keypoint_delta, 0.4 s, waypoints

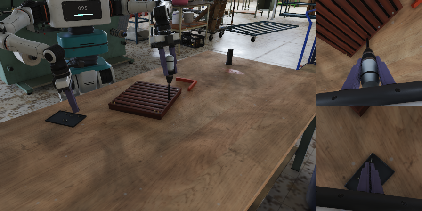R -369 515 928, 13 99 7, 22 4 -98, 2. L 56 379 1032, 17 94 -30, 87 0 50, 37. Base. Camera 559, 0 47 88, 100 0 0

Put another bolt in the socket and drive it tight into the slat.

R490500521563474533565476543 L500505500468500482532500518 B500500500
